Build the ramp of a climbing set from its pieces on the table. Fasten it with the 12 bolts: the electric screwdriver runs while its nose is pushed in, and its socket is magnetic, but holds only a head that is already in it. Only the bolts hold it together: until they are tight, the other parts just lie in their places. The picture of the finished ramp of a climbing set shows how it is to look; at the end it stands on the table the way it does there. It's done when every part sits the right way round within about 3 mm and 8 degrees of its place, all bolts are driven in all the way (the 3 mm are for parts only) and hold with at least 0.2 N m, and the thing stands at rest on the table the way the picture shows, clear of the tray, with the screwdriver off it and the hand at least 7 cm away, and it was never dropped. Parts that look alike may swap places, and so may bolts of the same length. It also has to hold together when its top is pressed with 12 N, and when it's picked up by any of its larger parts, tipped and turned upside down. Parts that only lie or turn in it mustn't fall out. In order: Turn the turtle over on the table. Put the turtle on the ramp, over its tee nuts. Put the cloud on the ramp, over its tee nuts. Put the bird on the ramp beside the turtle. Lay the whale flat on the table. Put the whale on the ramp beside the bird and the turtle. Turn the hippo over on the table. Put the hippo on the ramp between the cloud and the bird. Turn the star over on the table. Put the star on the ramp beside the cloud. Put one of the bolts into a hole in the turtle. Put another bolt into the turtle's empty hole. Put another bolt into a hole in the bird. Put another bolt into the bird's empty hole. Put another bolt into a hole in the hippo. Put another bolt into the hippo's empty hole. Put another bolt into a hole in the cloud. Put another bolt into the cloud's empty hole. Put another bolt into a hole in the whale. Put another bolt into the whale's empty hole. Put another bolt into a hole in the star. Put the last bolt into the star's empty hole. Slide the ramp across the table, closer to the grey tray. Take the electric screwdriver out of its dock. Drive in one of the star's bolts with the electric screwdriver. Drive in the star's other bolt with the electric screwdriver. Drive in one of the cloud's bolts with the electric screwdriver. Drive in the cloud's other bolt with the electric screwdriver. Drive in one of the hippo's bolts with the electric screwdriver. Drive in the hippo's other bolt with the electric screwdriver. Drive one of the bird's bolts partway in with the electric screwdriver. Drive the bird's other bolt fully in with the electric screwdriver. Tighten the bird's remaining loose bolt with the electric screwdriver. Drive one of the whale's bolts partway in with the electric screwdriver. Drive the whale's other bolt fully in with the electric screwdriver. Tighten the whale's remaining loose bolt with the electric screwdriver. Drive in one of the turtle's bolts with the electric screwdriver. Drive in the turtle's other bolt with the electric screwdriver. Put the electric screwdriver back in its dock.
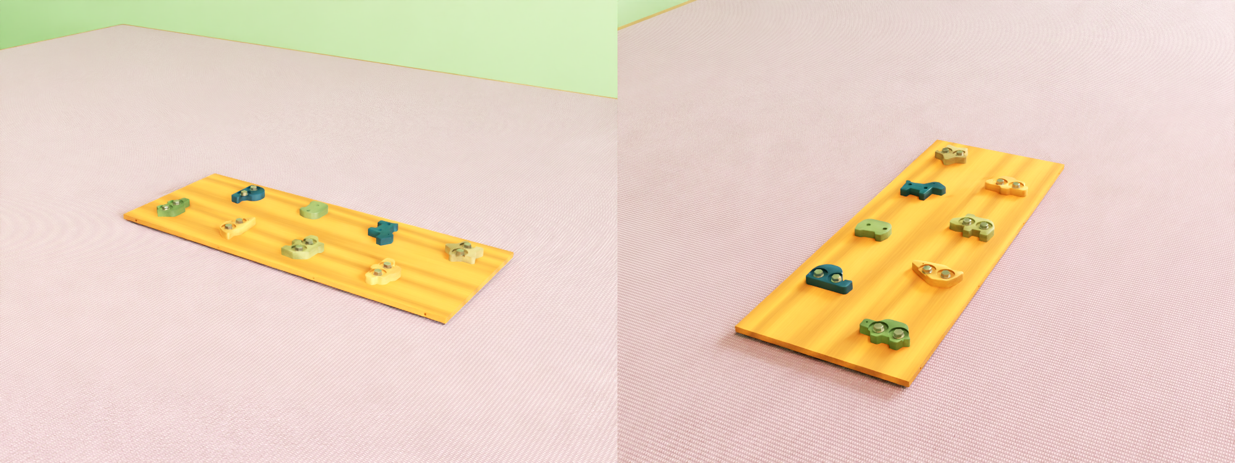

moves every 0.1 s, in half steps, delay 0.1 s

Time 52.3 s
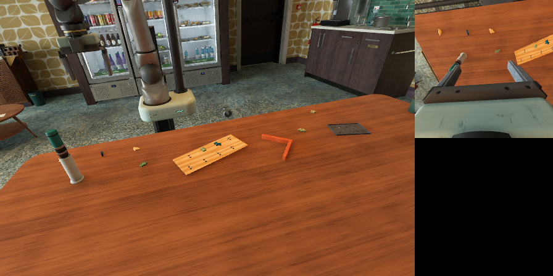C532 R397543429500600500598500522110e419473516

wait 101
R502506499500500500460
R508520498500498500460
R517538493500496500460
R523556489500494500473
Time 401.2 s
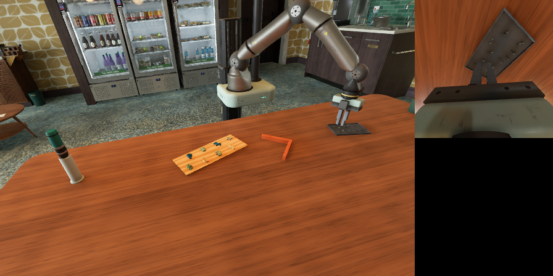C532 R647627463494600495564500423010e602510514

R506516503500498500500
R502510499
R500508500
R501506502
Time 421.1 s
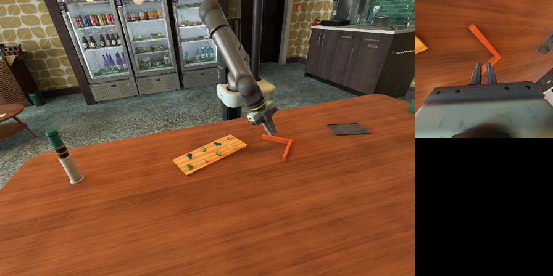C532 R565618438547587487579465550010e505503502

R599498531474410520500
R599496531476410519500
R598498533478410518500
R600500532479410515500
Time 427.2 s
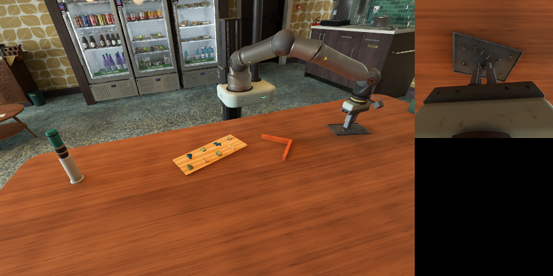C532 R656630460497600508405499468010e577535479

R498508501
R500506500
hold
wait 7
R500502500500500500497
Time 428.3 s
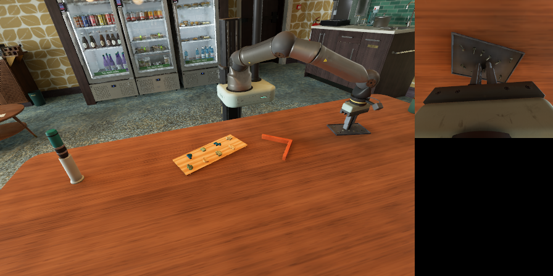C532 R655631461497600507405499468010e577537478

hold
hold
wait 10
R500494500500500500497
R502480499
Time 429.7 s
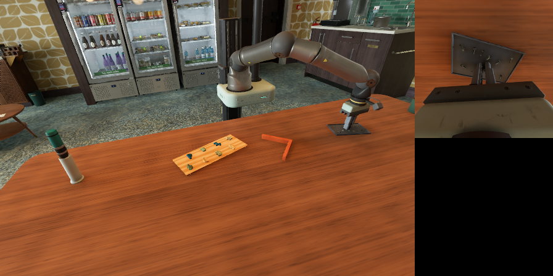C532 R655631461497600507405499468007e577537478

R499462498
R497448499
R478452494501522497500
R446466487502560492500
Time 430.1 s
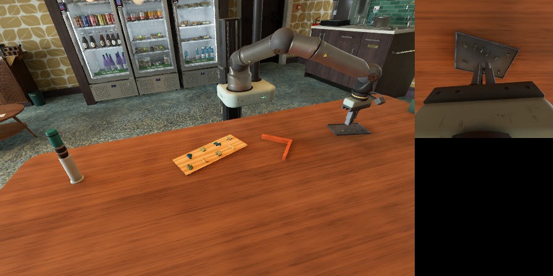C532 R655625460497600507405499468006e575533479

R418480478503588489500
R408490477506600487500e403442508
R407498480509602488500
R405500479512602489500
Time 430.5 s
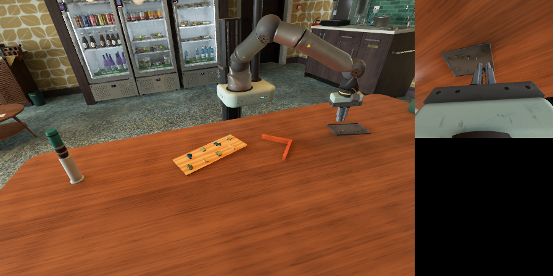C532 R640619456510599508404507527006e558520481

R407500480514600488500
R409500479517600485500
R411498478519600484500
R408498477520600483500
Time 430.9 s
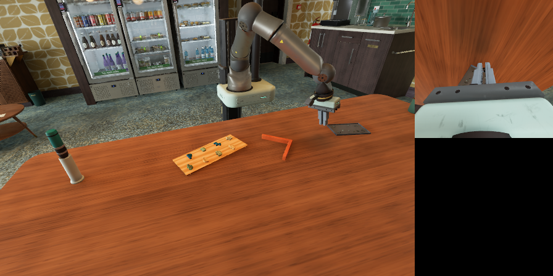C532 R619619452525597504451509587006e541509487

R408498477524598481500
R408496477526596480500
R406494478527596479500
R406496478528594477500
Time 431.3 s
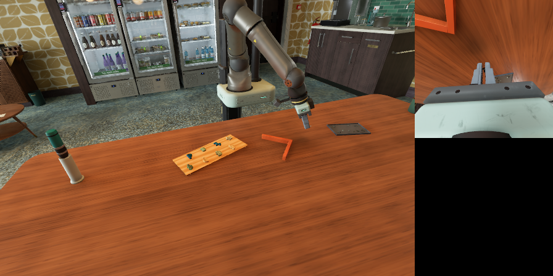C532 R599618447539592496525493596006e527503494

R406498478529594474500
R409496479531594473500
R409496479531592470500
R409498479532590468500
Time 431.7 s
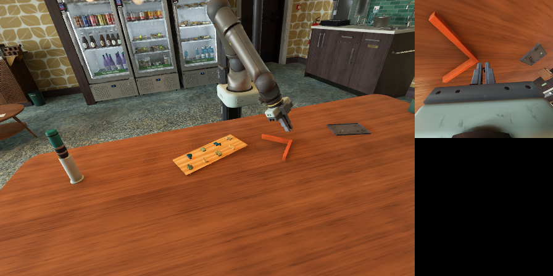C532 R578617442549586484579465551006e510501501

R407500480534588464500
R409500479535588461500
R409498479533586458500
R411498478534584455500
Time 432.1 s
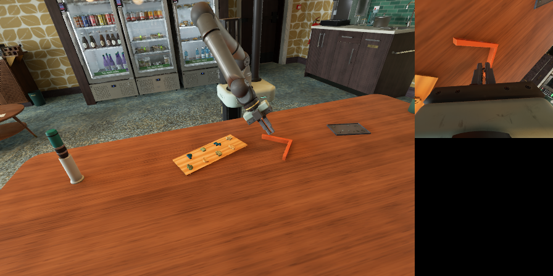C532 R558617437555578469576438480006e493506509

R409498474535582452500
R409498474534580448500
R406498478533578446500
R405500479533578441500e431552556
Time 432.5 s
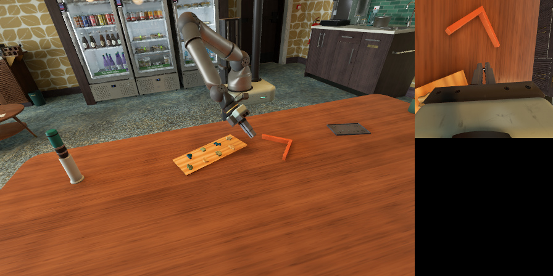C532 R538616432556567452521433429006e476514519

R405498479533574437500
R402496478532572435500
R406498478529566435500
R412502480524558438500
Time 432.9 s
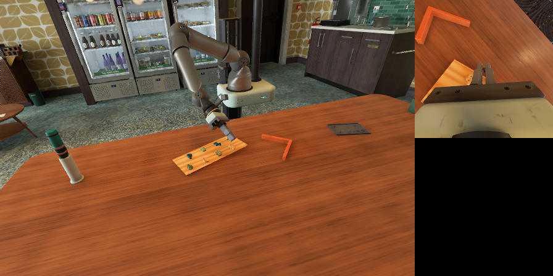C532 R516615427553556436449461423006e464524530

R423508482516544447500
R441518486505526465500
R456526488497512479500
R466528490493504488500
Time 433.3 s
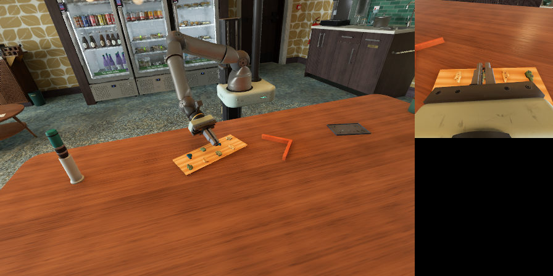C532 R500617423550544426418497443006e458533535

R477522492493500495500
R489512497495500499500
hold
hold
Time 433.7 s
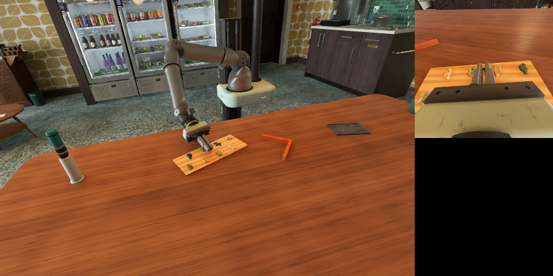C532 R494622422551538423417500444006e455541535

R503500501
hold
hold
hold
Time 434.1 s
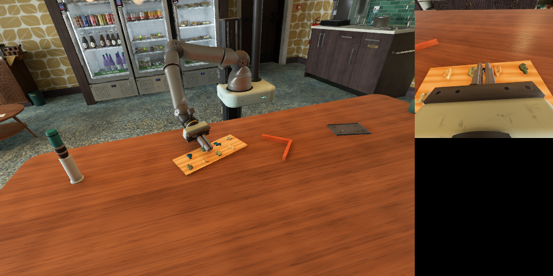C532 R494622422551538423417499445006e455541535

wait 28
R497500495
R493500483
R489502474
R485502470
R485502470
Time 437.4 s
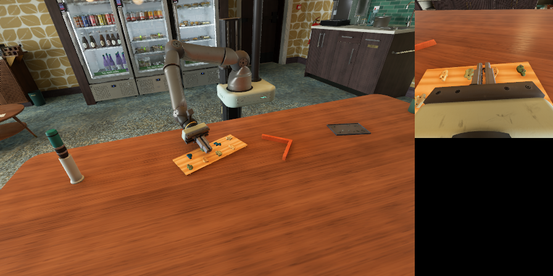C532 R493622419551538423417499445006e456541532

R487506473
R491510480
R494512490
R498510497
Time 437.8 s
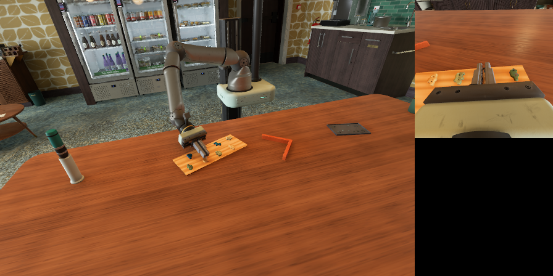C532 R490623413551538423417499444006e458542527

hold
hold
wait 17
R499502498
hold
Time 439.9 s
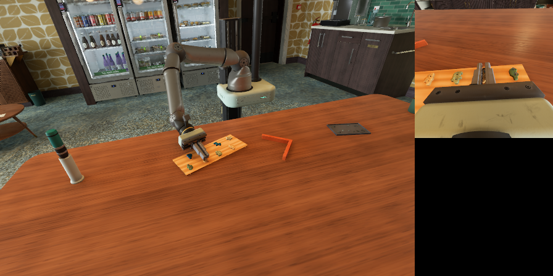C532 R490625412551538423417499445006e457544526

R500504500
R500504500
R499504498
R500504500
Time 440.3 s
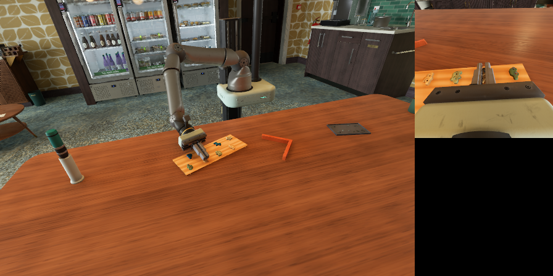C532 R490625412551538423417499445006e457544526

hold
hold
hold
hold
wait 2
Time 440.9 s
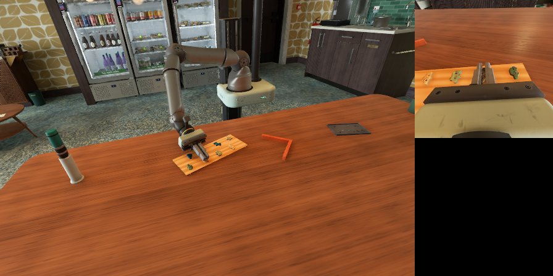C532 R490626412551538423417499445006e457545526

hold
hold
hold
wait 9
R500500500499500498500e494510506
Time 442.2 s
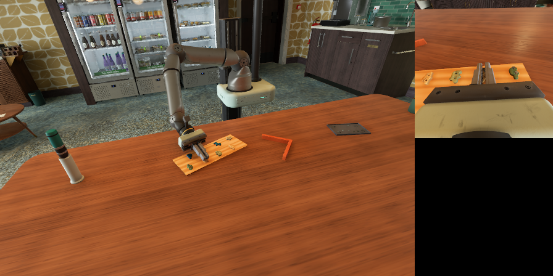C532 R490626412551538423417499445006e457545526

R500500500498502492500
R498502501498502492500
hold
R502500499
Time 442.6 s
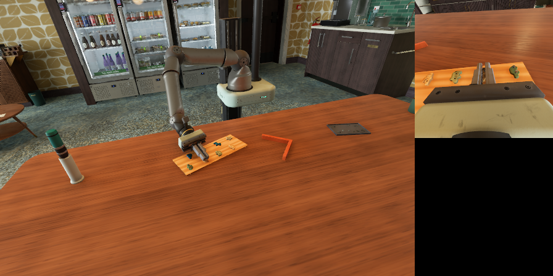C532 R490626412552535422416502445006e456547527

hold
hold
hold
hold
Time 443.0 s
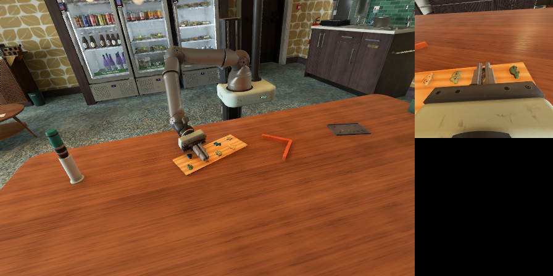C532 R490626412552535422416502445006e456548527

hold
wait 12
R500500500500500500506
hold
hold
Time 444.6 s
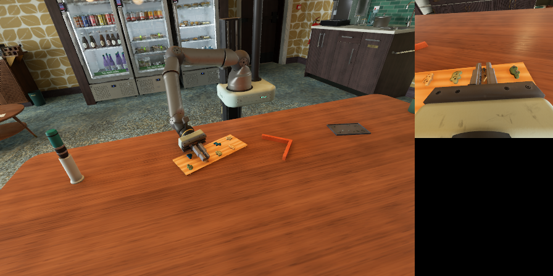C532 R490626412552535422416502445012e456548527

hold
hold
hold
hold
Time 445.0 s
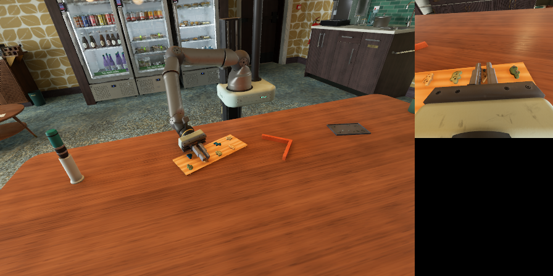C532 R490626412552535422416502445012e456548527

hold
hold
hold
hold
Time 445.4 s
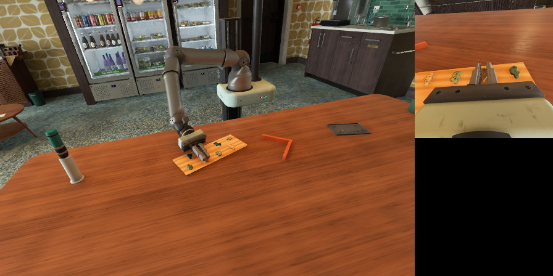C532 R490626412552535422416502445012e456548527

hold
hold
hold
R498498501
